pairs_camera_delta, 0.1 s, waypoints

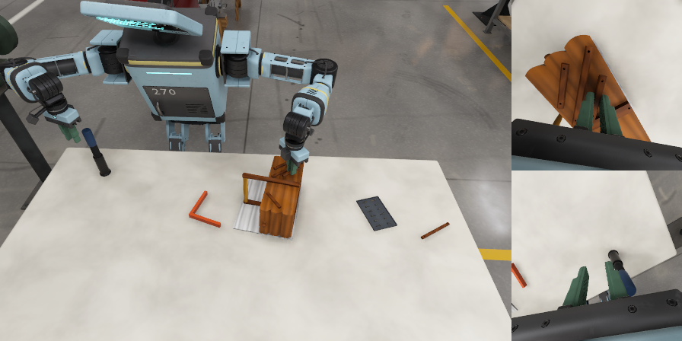R -646 -116 1194, 1 70 72, -92 -28 28, 27. L 131 -3 1236, 0 70 71, 53 61 -59, 11. Base. Camera 1823, 0 -70 -71

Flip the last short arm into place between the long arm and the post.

R: position x=+0 y=+1 z=+0 rotation rx=-0.2 ry=+0.0 rz=-0.4 | L: position x=+2 y=+4 z=+1 rotation rx=+0.0 ry=+0.4 rz=-0.4 grip=-3 | base forward=+0 left=+0 turn_left=+0.0
